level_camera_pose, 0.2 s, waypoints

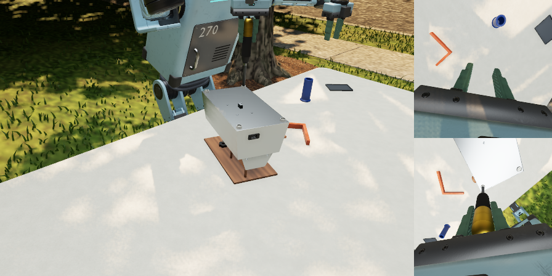R 133 262 1086, 0 100 1, -99 0 -11, 31. L 484 302 1301, -1 100 1, 86 1 52, 40. Base. Camera 620, 1 51 86, 100 -1 0
R533566522500600501401500489031 L621575575499600501586501552040 B500500500

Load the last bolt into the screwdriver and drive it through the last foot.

R533567521500600501401500488000 L621575575499600500586501551040 B500501500
